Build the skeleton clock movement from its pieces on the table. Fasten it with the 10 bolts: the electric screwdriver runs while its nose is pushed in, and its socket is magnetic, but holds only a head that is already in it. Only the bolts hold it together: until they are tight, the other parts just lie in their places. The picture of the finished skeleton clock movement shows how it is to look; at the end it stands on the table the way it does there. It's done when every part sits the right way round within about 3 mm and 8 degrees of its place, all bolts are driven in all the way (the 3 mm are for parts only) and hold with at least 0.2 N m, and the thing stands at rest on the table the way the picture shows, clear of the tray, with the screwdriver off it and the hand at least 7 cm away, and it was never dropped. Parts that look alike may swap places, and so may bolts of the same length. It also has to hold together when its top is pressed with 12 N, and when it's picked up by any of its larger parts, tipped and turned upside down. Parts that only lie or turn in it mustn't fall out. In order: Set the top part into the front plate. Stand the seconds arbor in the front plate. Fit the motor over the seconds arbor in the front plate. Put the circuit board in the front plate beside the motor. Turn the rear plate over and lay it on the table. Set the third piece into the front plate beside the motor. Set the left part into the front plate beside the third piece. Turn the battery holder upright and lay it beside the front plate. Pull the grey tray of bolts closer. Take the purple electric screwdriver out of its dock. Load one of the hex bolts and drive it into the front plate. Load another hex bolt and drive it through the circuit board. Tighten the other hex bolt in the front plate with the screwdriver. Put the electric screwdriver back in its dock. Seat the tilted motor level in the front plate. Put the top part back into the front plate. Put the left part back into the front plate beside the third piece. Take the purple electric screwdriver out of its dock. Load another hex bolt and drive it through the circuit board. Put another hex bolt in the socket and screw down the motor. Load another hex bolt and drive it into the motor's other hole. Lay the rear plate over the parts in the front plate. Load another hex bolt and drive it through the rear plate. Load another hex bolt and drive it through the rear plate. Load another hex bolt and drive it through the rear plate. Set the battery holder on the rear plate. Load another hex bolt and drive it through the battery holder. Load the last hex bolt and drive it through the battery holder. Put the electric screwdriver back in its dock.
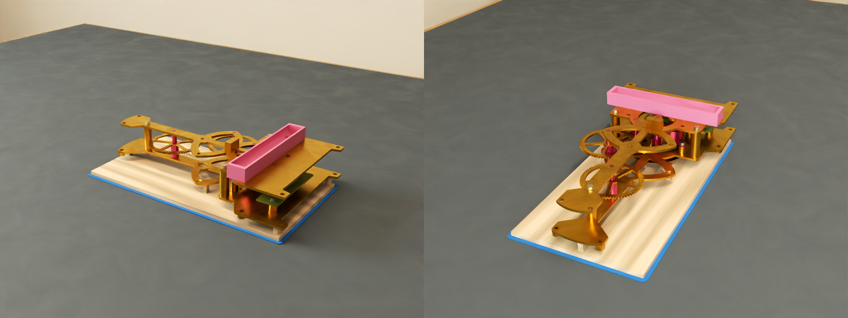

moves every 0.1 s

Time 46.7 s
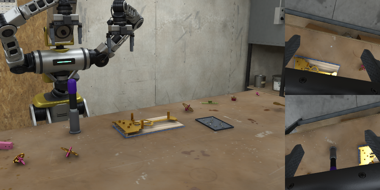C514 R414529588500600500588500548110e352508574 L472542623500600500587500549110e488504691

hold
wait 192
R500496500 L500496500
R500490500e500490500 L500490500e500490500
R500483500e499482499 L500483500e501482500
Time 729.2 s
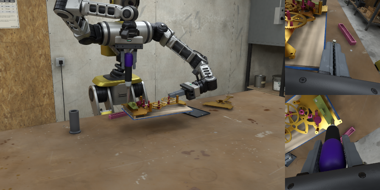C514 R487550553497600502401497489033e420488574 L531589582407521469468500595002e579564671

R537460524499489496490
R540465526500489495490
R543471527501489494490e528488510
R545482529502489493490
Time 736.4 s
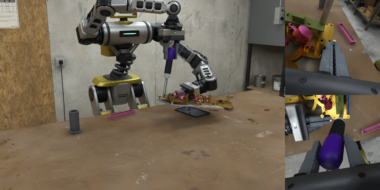C514 R531546582497600498412496452040e461487584 L531590583407521469468499595002e580564671

hold
hold
hold
hold
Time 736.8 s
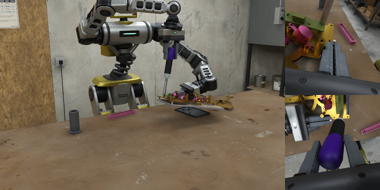C514 R531546582496600498412496452040e461487584 L531590583407521469468499595002e580564671

hold
hold
hold
hold
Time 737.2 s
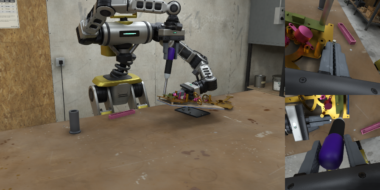C514 R531546582496600499412496452040e461487584 L531590583407521469468499595002e580564671

hold
R501497502503500496490
hold
hold
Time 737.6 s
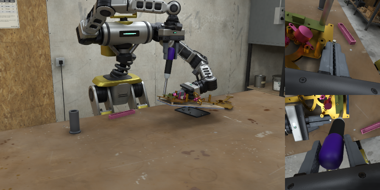C514 R531546582496600499412496452040e461487584 L531590583407521469468499595002e580564671

hold
hold
hold
hold
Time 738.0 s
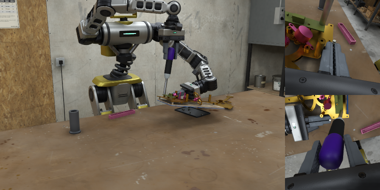C514 R531546582496600499412496452040e461487584 L531590583407521469468499595002e580564671

R502498502
hold
hold
hold
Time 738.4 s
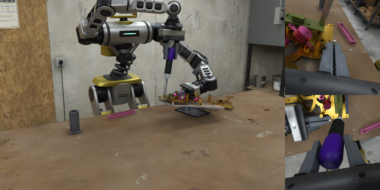C514 R531546582496600499412496452040e461487584 L531590583407521469468499595002e580564671

hold
hold
hold
hold
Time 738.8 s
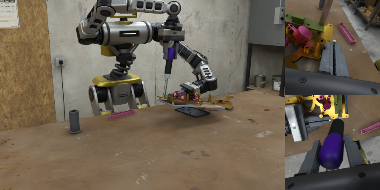C514 R531546582496600498412496452040e461487584 L531590583407521469468499595002e580564671

hold
hold
hold
hold
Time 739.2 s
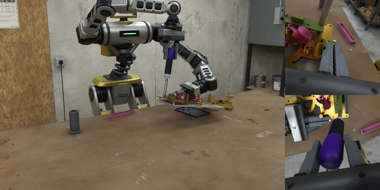C514 R531546582496600498412495452040e461487584 L531590583407521469468499595002e580564671

hold
hold
R501497502 L498498499
R499497501 L498497500
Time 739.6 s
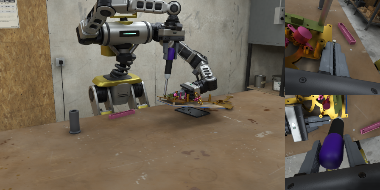C514 R531546582496600498412495452040e461487584 L531590583407521469468499595002e580564671

R496497500 L497495502
R494498497 L496493504
R491498495 L496491506
R487499492 L498490508
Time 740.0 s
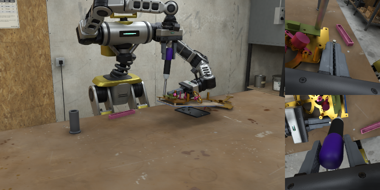C514 R528546581499600501412500452039e457487582 L529587585407521469468500595002e581564673

R484497490e483494495 L500488510e509493510
R483496488 L501488512
R482495487 L502487513
R481496486 L503486514
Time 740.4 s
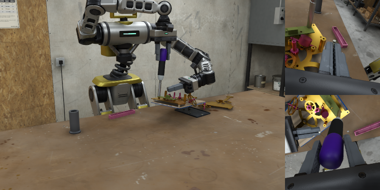C514 R522546576499600501412499452039e449486579 L529583589407521468468500595002e584561678

R479497487500500499500 L505485515
R478497488 L506486515
R477496486 L507486514
R477496485 L508487513
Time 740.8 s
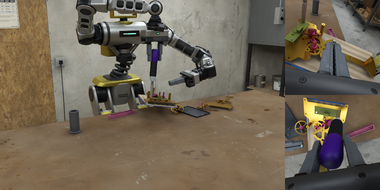C514 R512546569499600499412499452039e440485576 L532576595408521468467500595002e588557685

R477497485 L509487512
R476497486 L510487510
R476497485 L510488508
R476496486 L509489506
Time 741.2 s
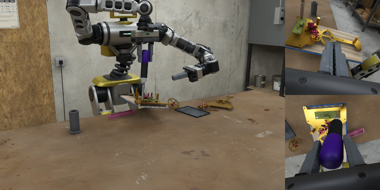C514 R503546563500600499412500452038e430487574 L536571599408521468468500595002e590554689

R477496486 L508491504
R478497487 L507492504
R479500488 L505494503
R481501489e485502500 L503496502
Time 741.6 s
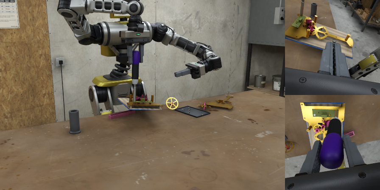C514 R492546556500600499412500452038e422488574 L539567601407521469468500595002e591552691

R482501489502500500490
R483500489
R484500490
R486501492
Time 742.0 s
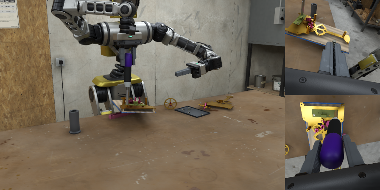C514 R484548551500600499412499452037e416490573 L540567601407521469468500595002e591552691

R488500494
R490500495
R493499496
R496498498
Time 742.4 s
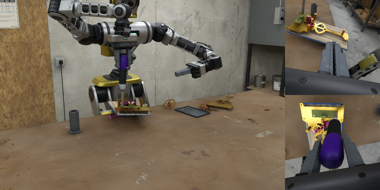C514 R480550548500600500412499452037e412491573 L540567601407521469468500595002e591552691

hold
hold
hold
R500496501
